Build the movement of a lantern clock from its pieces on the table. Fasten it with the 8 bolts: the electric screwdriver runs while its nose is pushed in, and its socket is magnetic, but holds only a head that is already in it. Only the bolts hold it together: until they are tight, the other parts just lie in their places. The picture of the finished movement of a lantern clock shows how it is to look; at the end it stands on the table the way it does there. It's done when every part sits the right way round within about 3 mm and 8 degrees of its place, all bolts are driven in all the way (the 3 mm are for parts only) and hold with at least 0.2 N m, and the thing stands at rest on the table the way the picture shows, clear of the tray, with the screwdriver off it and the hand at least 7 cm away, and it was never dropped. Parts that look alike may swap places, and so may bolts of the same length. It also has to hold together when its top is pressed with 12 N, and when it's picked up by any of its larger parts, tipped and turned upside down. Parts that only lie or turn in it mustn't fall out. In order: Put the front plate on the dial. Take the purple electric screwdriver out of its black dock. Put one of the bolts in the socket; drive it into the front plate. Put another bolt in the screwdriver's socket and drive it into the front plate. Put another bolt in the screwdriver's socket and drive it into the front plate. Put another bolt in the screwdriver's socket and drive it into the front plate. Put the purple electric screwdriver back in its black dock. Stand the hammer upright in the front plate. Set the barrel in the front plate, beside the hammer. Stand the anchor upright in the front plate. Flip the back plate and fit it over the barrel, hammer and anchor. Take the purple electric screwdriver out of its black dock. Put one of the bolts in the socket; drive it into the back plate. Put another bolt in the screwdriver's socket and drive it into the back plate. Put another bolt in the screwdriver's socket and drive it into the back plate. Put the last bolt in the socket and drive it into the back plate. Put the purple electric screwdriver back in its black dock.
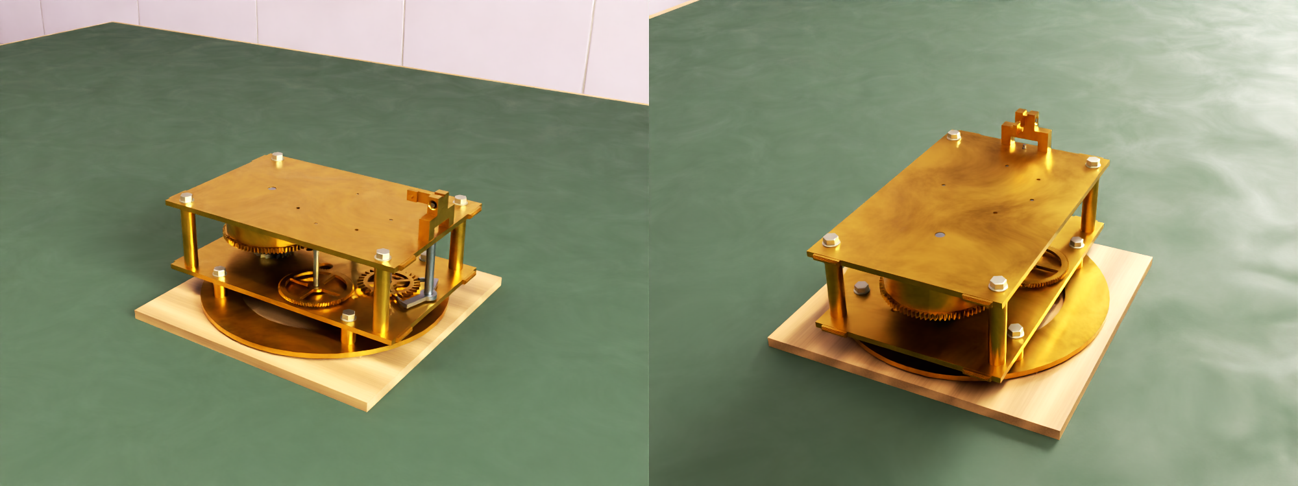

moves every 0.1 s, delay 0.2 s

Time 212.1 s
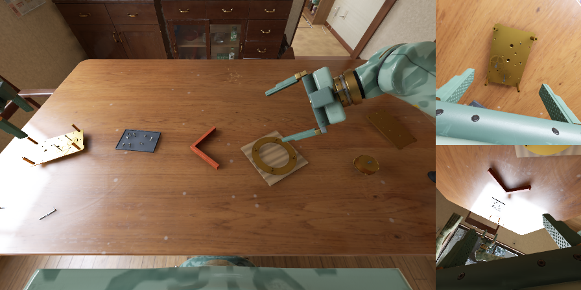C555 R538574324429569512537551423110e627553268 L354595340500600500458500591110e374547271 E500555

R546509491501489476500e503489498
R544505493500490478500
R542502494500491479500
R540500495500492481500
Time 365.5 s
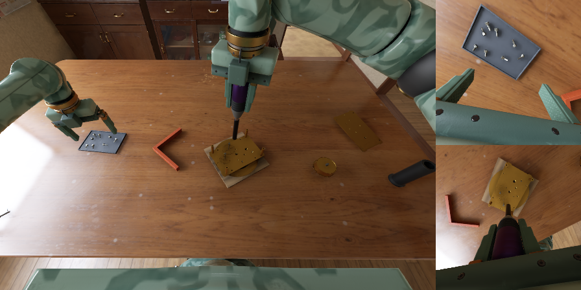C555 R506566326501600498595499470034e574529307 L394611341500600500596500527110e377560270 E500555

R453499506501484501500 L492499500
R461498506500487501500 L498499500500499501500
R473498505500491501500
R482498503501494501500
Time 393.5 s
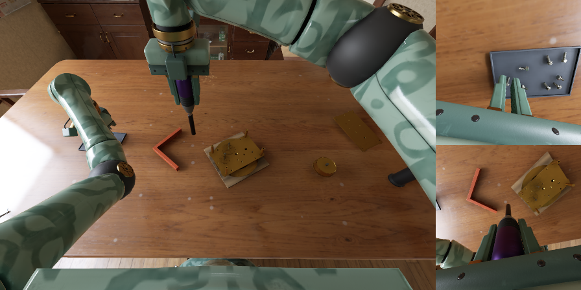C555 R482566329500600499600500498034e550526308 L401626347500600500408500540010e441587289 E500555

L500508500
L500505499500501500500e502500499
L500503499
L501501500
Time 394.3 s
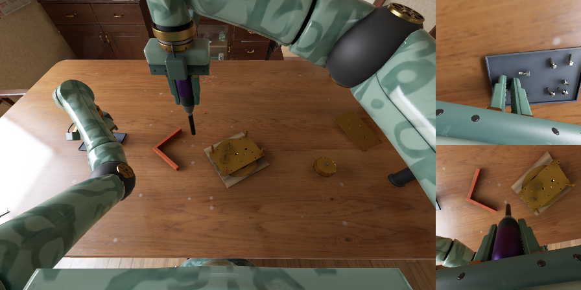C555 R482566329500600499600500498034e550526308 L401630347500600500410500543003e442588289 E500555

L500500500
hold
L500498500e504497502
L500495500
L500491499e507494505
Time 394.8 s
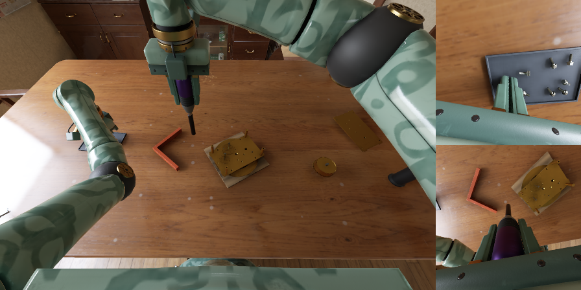C555 R482566329500600499600500498034e550526308 L401630347500600499410500543002e441588289 E500555

L500489498
L500490499e507493505
L500493500
hold
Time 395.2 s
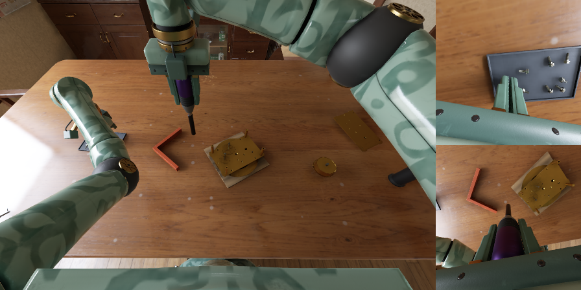C555 R482566329500600499600500498034e550526308 L401627347500600500410500543002e445585291 E500555

hold
L500499499
hold
hold
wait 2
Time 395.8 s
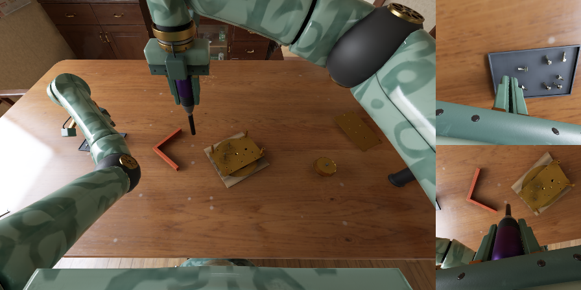C555 R482566329500600499600500498034e550526308 L401626347500600499410500543002e445584291 E500555

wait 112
L500494499
L500488499e507492505
L501479499
L501472499e513481512
L500475499
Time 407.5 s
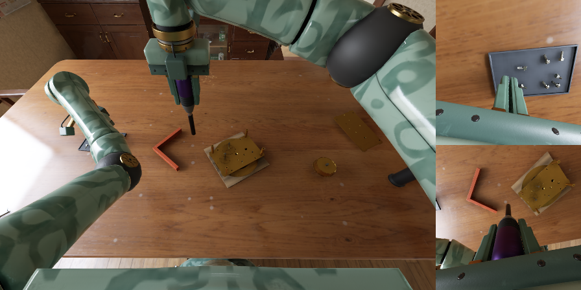C555 R482566329500600499600500498034e550526308 L401624347500600500410500543002e446583292 E500555

L500482499
L500490499
hold
Le502497501
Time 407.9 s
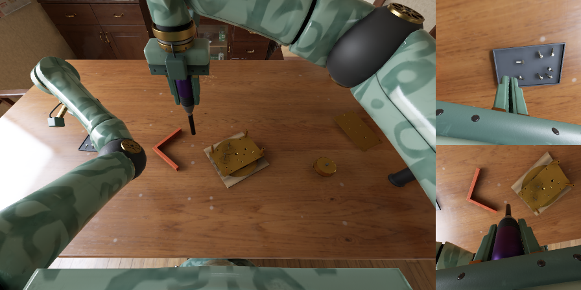C555 R482566329500600499600500498034e550526308 L401613346500600500410500543002e450576297 E500555

hold
hold
hold
hold
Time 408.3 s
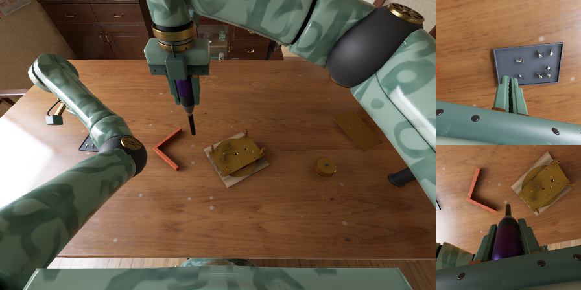C555 R482566329500600499600500498034e550526308 L401613347500600499410500543002e451575297 E500555

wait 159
L500500501501500500500
L500502505502501499500
L500505511504503498500
L501507517507504497500e488508497
L503507522510505496500e484511495
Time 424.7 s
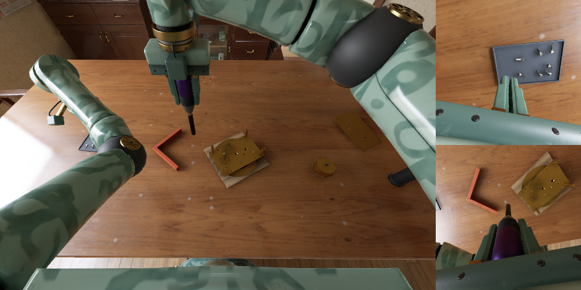C555 R482566329500600499600500498034e550526308 L401614348501600501410500544002e450575297 E500555

L506506524512506494500e483511494
L508502525514507492500e482510494
L508497524515507491500e481510493
L508490521515507491500e479509493
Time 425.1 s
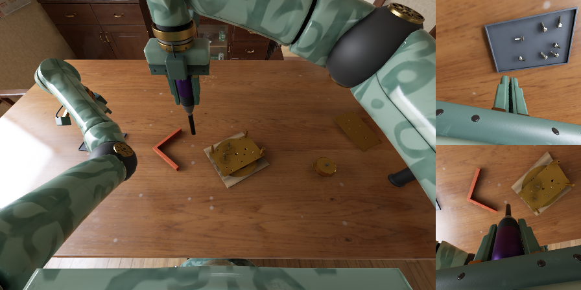C555 R482566329500600499600500498034e550526308 L403617359510598517415500552002e442580295 E500555

L508485517515508490500e478510492
L510482513515508489500e477511490
L513481510515509488500e476513487
L516480506515510488500e473514483
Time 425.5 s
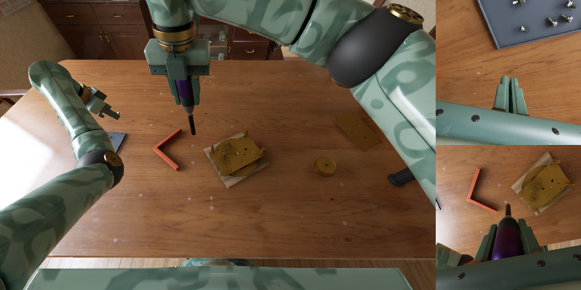C555 R482566329500600499600500498034e550526308 L406613366523592533420499560002e436582293 E500555

L519480501514510487500e469515479
L524480497514511486500e465515474
L531480491515513484500e462516468
L540481484516515482500e461515462
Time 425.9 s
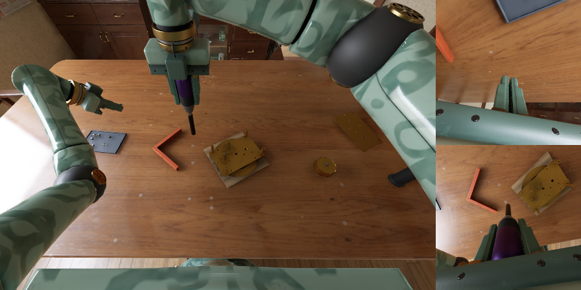C555 R482566329500600499600500498034e550526308 L413605368543578546428499570002e425588286 E500555

L548483474516518479500e462514457
L553486463514519478500e466512455
L554490453512520478500e471510454
L551493448510519479500e476506457
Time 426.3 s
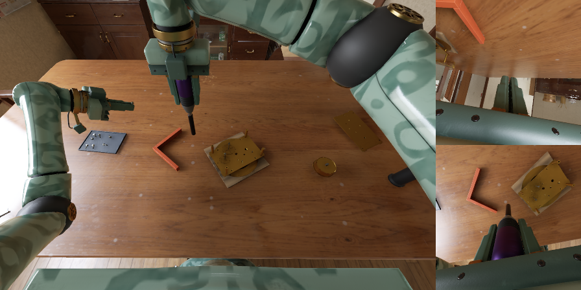C555 R482566329500600499600500498034e550526308 L433598358573550546448498585002e406596266 E500555

L543494446508517481500e480503461
L535495449505515484500e482500466
L527496455504513486500e485497473
L519497464503510489500e488496480
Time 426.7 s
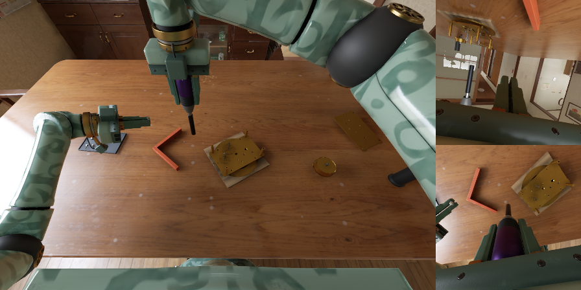C555 R482566329500600499600500498034e550526308 L449596340591526533466498594002e398597253 E500555

L513498473502507493500e491496486
L508499483501504496500
L503499492
L501499497500501499500
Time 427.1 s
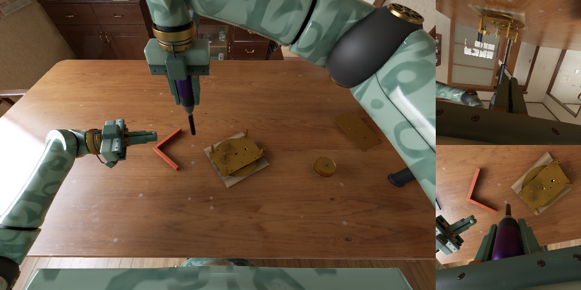C555 R482566329500600499600500498034e550526308 L456595326597512522478499598002e393596243 E500555

hold
hold
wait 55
L503501500
L507503501
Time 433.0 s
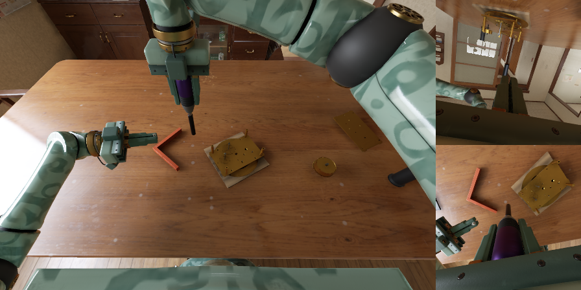C555 R482566329500600499600500498034e550526308 L457595325597511521479499598002e393596243 E500555

L513507502
L519510503
L525513505
L531515506
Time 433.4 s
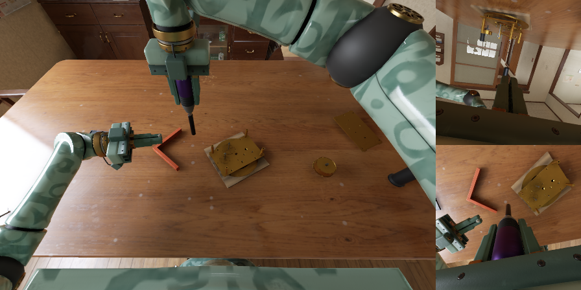C555 R482566329500600499600500498034e550526308 L460597326597511521479499598002e395597244 E500555

L534516506
L533515505
L529511505
L523507504
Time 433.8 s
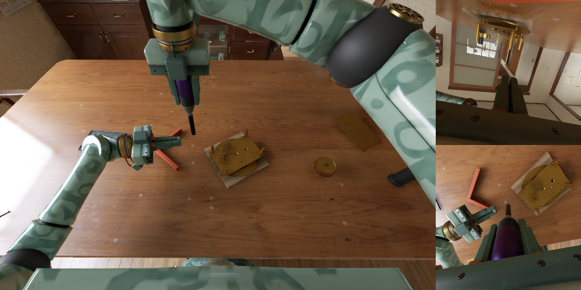C555 R482566329500600499600500498034e550526308 L475604329597511521479499598002e405603248 E500555

L517503502
L511501501
L506500501
hold
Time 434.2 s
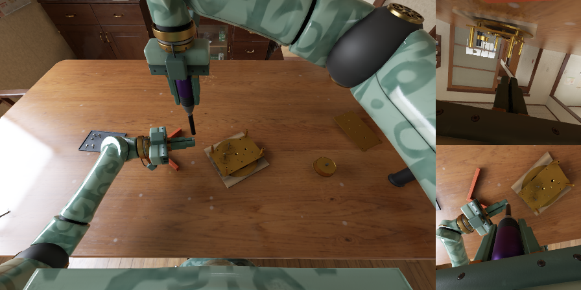C555 R482566329500600499600500498034e550526308 L483607330597511521479499598002e409604249 E500555

hold
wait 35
R501501499
R501504499
R500508499
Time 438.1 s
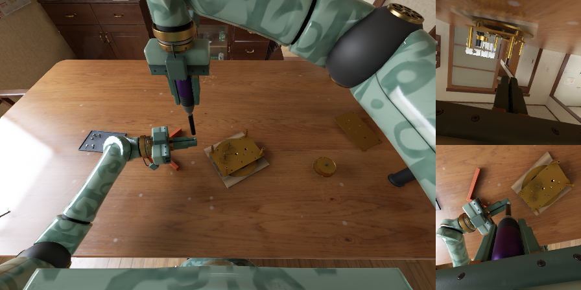C555 R482566329500600499600500498034e550526308 L483607331597511521479499598002e410605250 E500555

R500510499
R500510500
R500509500
R500506500
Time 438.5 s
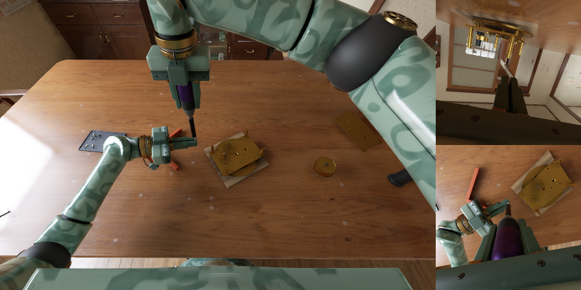C555 R482570329500600499600500498034e550529308 L483607331597511521479499598002e410605250 E500555

R501504499
R501505499
R501505499
R501505500
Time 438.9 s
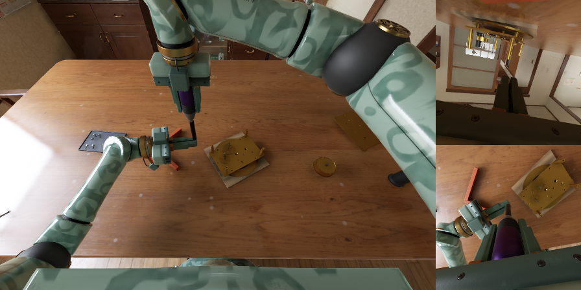C555 R482573329500600499600500498034e551530308 L484607331597512521479499598002e410605250 E500555

R500505499
R500505499
hold
R500504499
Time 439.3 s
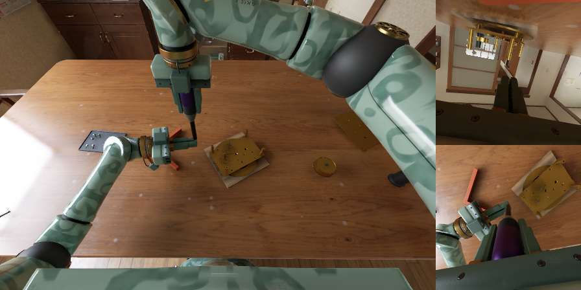C555 R482574330500600500600500498034e551530308 L483607330597512521479499598003e410604250 E500555

hold
hold
R500500499
R500499499
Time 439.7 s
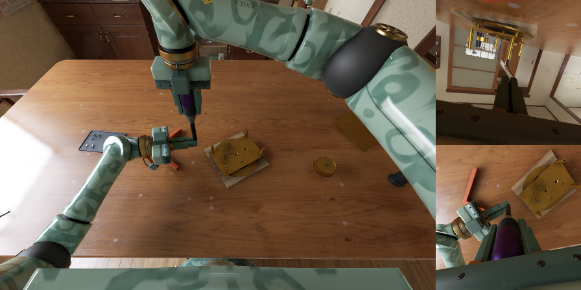C555 R482574329500600499600500498034e551531308 L483607331597512521479499598002e410604250 E500555

R500498499
R500499499
R500499499
hold
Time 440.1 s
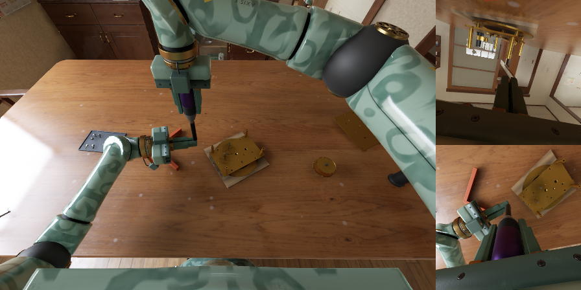C555 R482574329500600499600500498034e551530308 L483607331597512521479499598002e410604250 E500555

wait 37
L501499500500500500519
hold
L500500499
hold
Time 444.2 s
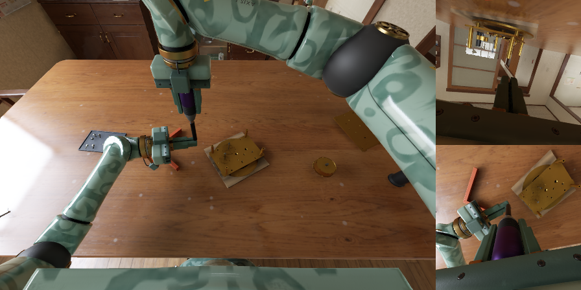C555 R482574329500600499600500498034e551530308 L484607331597511521479499598021e410604250 E500555

L498499499
L496498498
R500497500 L491498497502500501500e497500496
R500495500 L485499497505501503500
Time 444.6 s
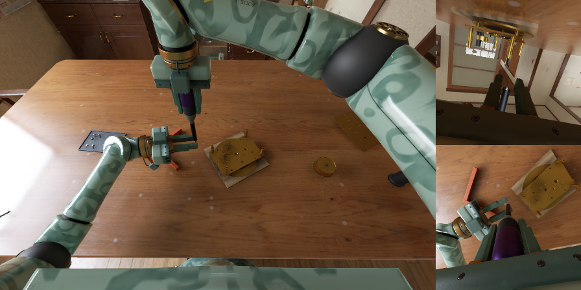C555 R482574329500600499600500498034e551530308 L483607331597511521479499598021e409604250 E500555

R502494500 L482499498510502506500
R505493500e504501501 L481500499517503509500
R511496501 L481502500524505513500
R517501502 L482504501528507515500
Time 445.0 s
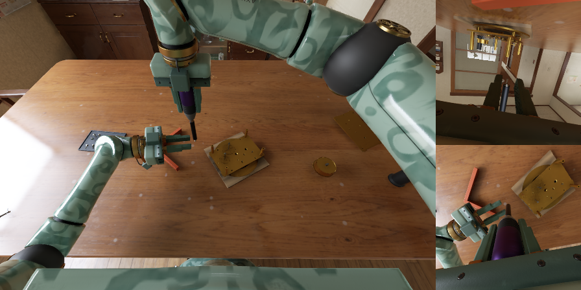C555 R482572330500600499600500498034e551530308 L478606330597514521480491598021e407603249 E500555

R523507504 L482504502530508516500e497495503
R528512505 L482505502530509517500
R528516505 L483505502530511517500
R523521504 L483505503530512517500
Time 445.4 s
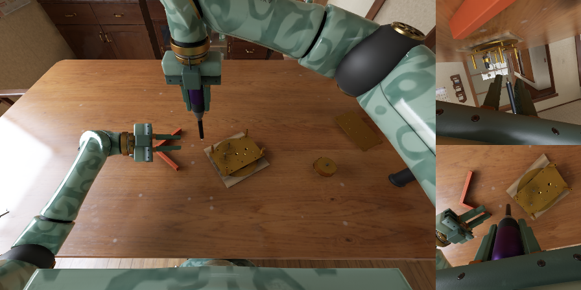C555 R491574331500600499600500498034e560532309 L469608330594528520498446584021e403601249 E500555

R515522502 L482506503529513517500e497497505
R508523500 L482505502529514516500
R503519499 L482504502528516516500
R501514499 L482504503527517516500
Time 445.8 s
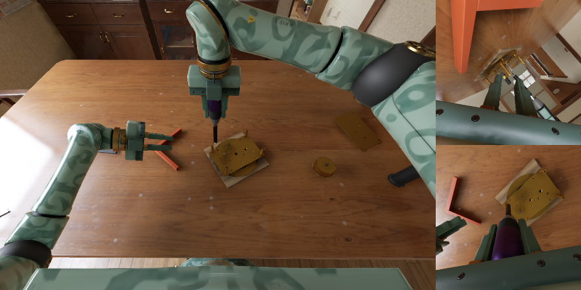C555 R499582333500600499600500498034e567537309 L462611332589540519524421557021e402600251 E500555

R500507500 L482504503527517516500e497496507
L482504502527518516500
L482504501525520516500
L482504501524521516500
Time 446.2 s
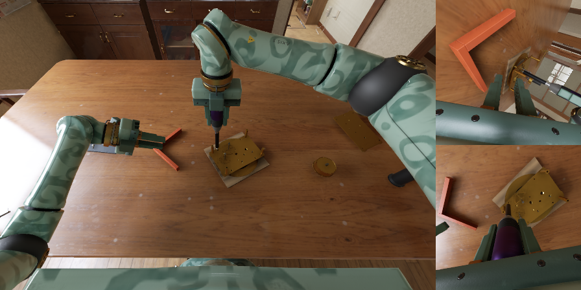C555 R499589333500600499600500498034e567541308 L454613333583553517552415513021e400598253 E500555

L482504502524522516500e499497507
L482503502524523515500
L481504502523524515500
L479504502523526516500
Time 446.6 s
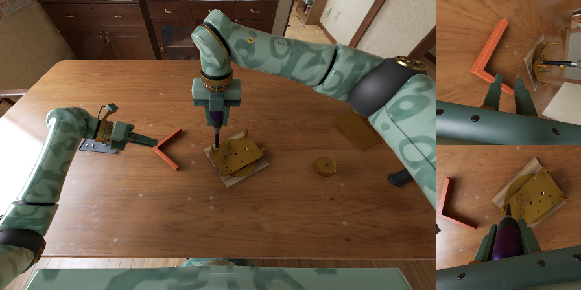C555 R499589333500600499600500498034e567541308 L446614334574565515566433466021e399597256 E500555

L480505502522527516489
L481505502520528515500e501497508
L481504502518528515500
L481504502518528515500
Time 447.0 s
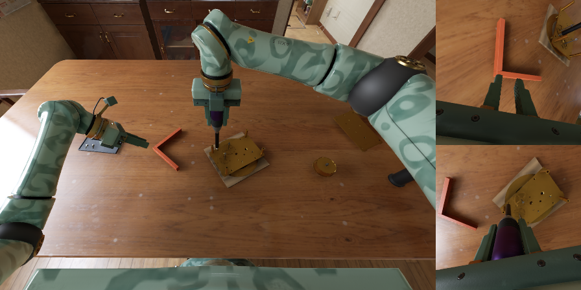C555 R499589333500600499600500498034e567541308 L437617335562577513553470420010e398594260 E500555

L480503502517529514500
L480504501515529514500e501497506
L480504501514530514500
L481503502513531513500
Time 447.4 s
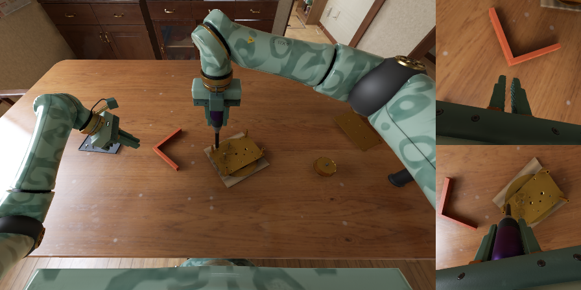C555 R499589333500600499600500498034e567541308 L430618336552585510522498403010e397593262 E500555

L481503502512531513500e501498507
L480503501511532513500
L481503501510533512500
L481503502509533512500e504498506
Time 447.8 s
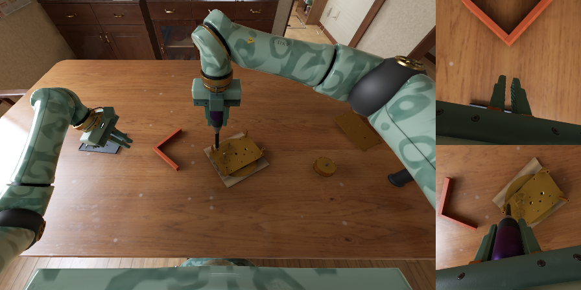C555 R499589333500600499600500498034e567541308 L422620337538592507476517404010e398592264 E500555

L481503502507533512500
L481502502506533512500e496493506
L481502502505534511500
L481502502504534511500
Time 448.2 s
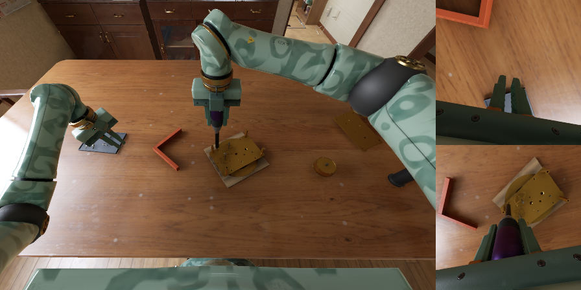C555 R499589333500600499600500498034e567541308 L413622339522597503427519434010e398590268 E500555

L480503502503533511500
L479503502502532510500
L476503502500528508500
L474504502500521506500
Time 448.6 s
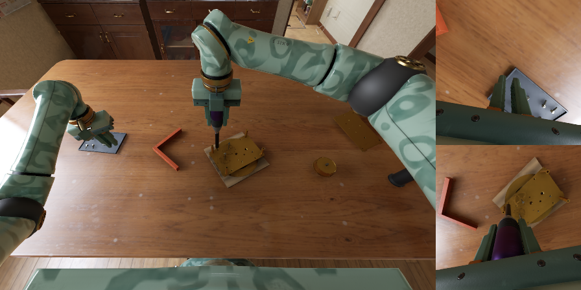C555 R499589333500600499600500498034e567541308 L405623340510600501404509472010e398589269 E500555

L477504502500513504500e501499502
L482502502500506502500
L490501501
L495500500501500501500
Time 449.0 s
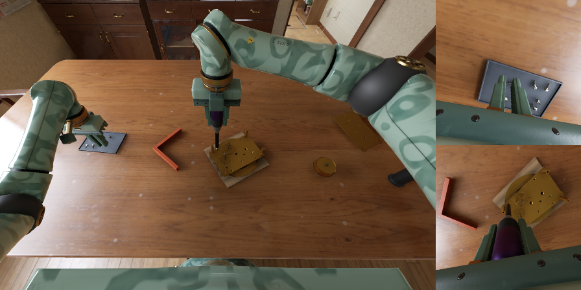C555 R499589333500600499600500498034e567541308 L395625341501600499400501504010e398588270 E500555

hold
hold
L501499500
hold
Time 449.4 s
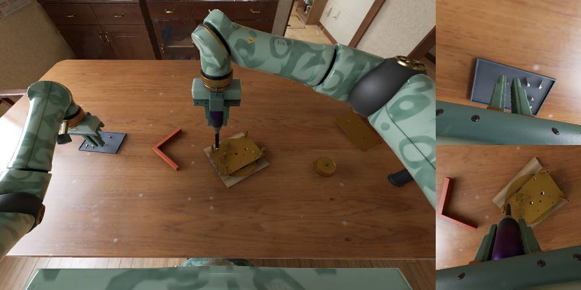C555 R499589333500600499600500498034e567541308 L392625341499600500400499506010e397587271 E500555

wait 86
L500499499500499500500
R501499500 L500499500500496500500
R502501500 L500499501500490500500
R502503500 L501499502500483500500
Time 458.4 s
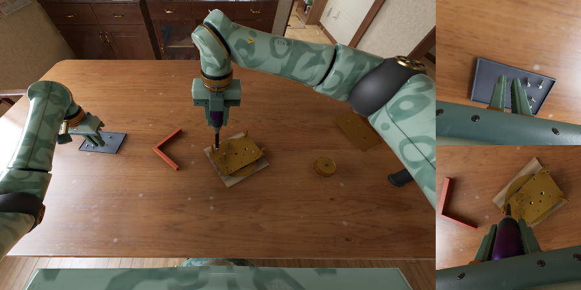C555 R499589333500600499600500498034e567541308 L392625341499600500400499505010e397587271 E500555

R501503500 L500499502500477500500
R500503501 L500499503500470500500
R500503501 L500499503500466500500e506501504
R500503500 L501499503500466500500
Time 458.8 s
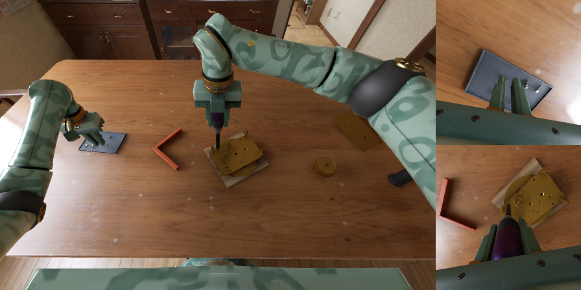C555 R500590333500600499600500498034e568542308 L392625342500600500403500477010e398587272 E500555

R501502499 L501499503500467500500
L500499503500466500500
R501502499 L500500503500465500500
L500500504500466500500e506502504
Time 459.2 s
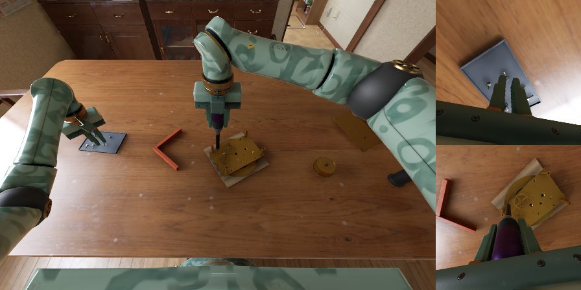C555 R500592334500600499600500498034e568543308 L393625344500600499426500433010e400587274 E500555

R500502499 L500500504500467500500
L500499503500466501500
L500499503500466501500
L501499503500466500500
